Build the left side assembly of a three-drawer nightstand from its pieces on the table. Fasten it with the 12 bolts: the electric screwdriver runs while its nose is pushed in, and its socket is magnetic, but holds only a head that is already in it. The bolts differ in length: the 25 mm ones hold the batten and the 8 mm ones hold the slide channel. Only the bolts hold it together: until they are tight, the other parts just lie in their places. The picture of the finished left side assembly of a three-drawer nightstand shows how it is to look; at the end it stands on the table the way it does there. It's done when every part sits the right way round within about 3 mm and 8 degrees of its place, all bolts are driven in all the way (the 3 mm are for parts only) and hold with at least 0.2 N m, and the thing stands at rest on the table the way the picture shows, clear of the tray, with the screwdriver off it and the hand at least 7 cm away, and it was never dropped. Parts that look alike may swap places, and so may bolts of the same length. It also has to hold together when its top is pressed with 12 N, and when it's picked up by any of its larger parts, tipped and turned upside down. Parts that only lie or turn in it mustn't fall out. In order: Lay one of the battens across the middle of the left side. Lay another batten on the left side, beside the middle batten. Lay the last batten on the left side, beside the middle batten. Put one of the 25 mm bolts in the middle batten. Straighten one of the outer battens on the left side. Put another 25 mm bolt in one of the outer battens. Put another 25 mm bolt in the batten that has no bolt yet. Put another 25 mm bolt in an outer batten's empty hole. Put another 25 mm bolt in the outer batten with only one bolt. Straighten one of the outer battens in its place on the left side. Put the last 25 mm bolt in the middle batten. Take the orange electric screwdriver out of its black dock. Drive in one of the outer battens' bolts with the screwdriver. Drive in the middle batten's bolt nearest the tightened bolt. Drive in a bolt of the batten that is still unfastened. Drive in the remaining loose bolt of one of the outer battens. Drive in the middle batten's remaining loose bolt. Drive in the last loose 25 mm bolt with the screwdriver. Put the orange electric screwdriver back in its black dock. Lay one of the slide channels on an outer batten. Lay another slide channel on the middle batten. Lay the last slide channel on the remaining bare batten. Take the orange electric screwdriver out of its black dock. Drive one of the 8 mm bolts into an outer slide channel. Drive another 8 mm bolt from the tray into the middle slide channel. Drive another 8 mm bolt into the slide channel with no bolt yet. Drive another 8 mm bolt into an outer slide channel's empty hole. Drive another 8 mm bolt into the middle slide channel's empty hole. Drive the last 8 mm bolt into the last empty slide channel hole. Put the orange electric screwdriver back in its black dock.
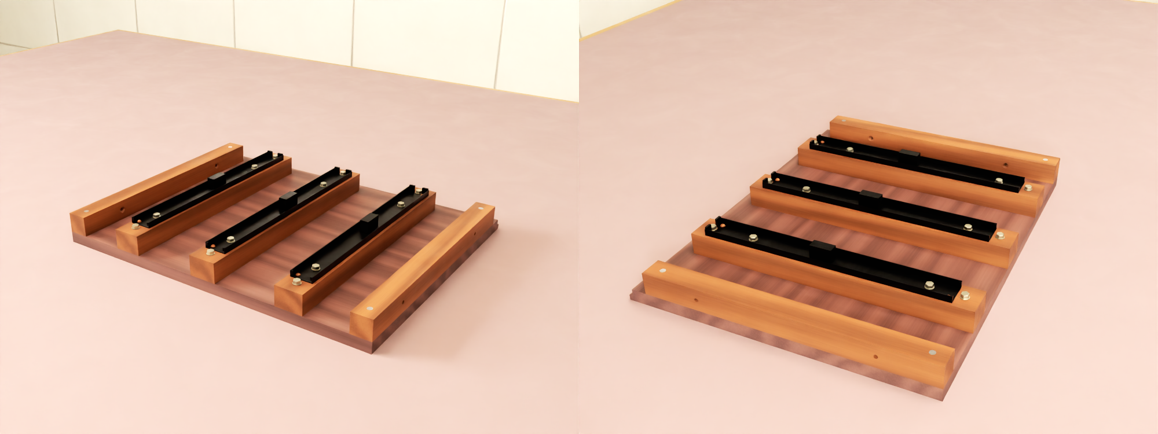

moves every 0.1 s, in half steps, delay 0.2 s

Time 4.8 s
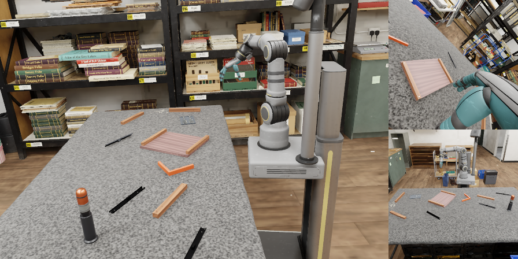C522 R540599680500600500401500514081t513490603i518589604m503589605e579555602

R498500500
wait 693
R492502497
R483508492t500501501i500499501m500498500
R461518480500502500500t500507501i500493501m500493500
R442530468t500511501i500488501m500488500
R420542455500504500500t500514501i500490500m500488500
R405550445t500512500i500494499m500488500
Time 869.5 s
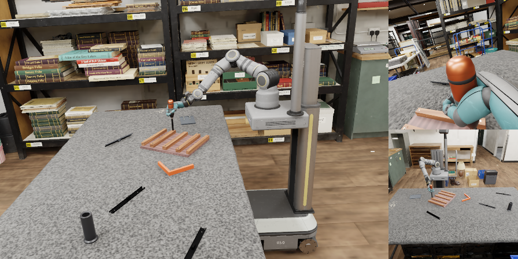C522 R450652704454552427415497552000t514531601i517538604m503535601e552585750

hold
hold
R500508500
hold
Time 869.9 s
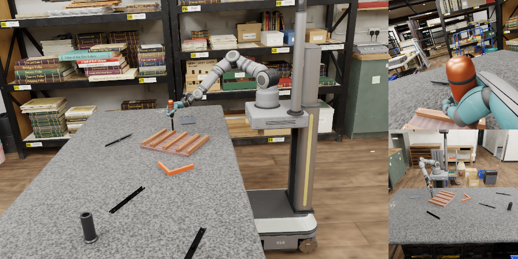C522 R450652704454552427414497552000t514531601i517538604m503535601e552586752

R500508500
hold
hold
hold
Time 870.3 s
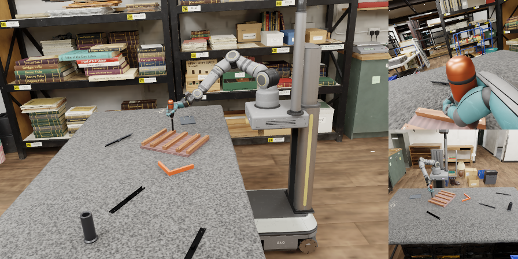C522 R450652704454552427414497552000t514531601i517538604m503535601e552586752

Rt502514495
hold
hold
hold
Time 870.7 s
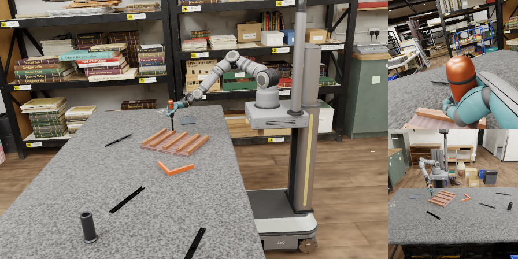C522 R450652704454551427414497552000t514531601i517538604m503535601e552587752

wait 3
R502504500
R502502502
R502498502
R502492502
R504482502
R506472499498500500500
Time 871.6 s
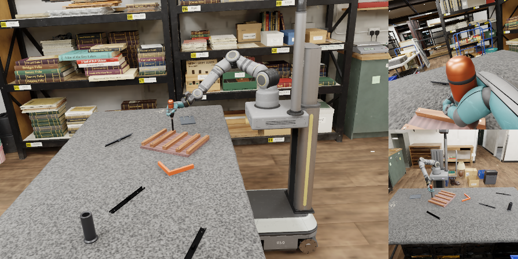C522 R450651704454551427414497552000t513531601i517538604m503535601e552586752

R510460497
R521456490
R532462478498500502500
R545470471496500502500
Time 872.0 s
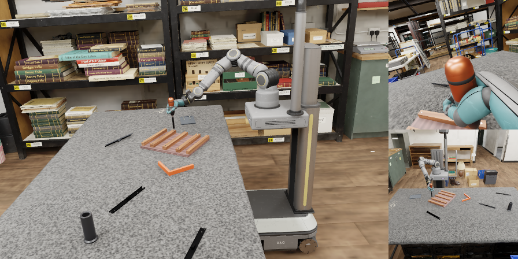C522 R451647703454551427415498552000t513532601i517538604m503535601e554584752

R556484465494500503500
R562492463494498503500
R560498463494498503500
R551500468
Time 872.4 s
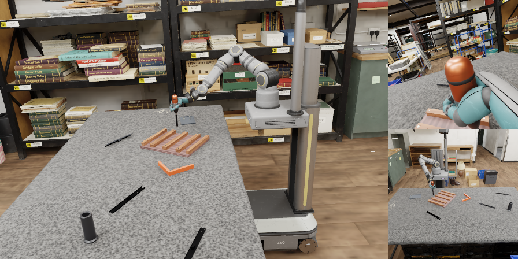C522 R458643699453548426415497552000t513532601i517538604m503535601e557578751

R538502477496500502500
R524500485
hold
hold
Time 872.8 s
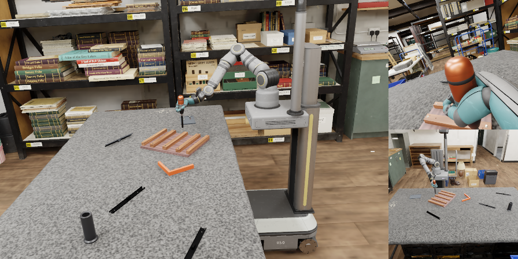C522 R466643694453546425414497552000t513532601i517538604m503535601e559576752

Rt503514495
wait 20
Rt504514495
hold
hold
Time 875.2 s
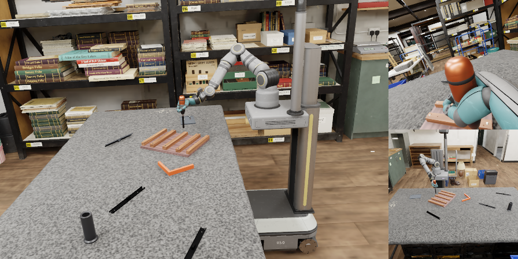C522 R467643693453545424414497552000t513532601i517538604m503535601e560576752

Rt503514495
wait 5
R502500502
R504502502
R506506503
R508510503
R508512503
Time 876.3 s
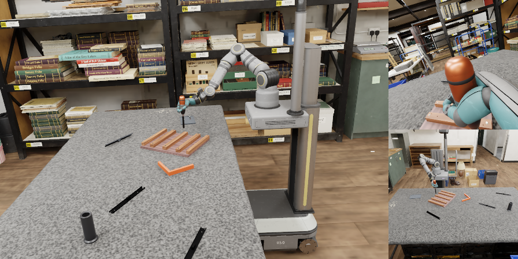C522 R467644693453545424414497552000t513531601i517538604m503535601e560576752

R506512501
R506512501
R504512502
R502512502
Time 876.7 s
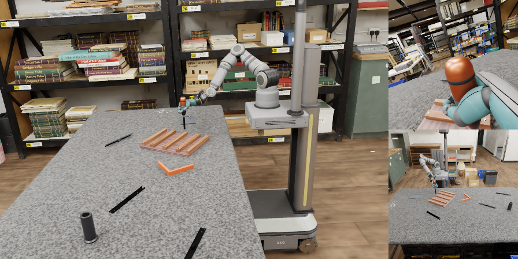C522 R468646694453545424415497552000t513531601i517538604m503535601e560577753

R502510500
hold
R500504500
R500502500
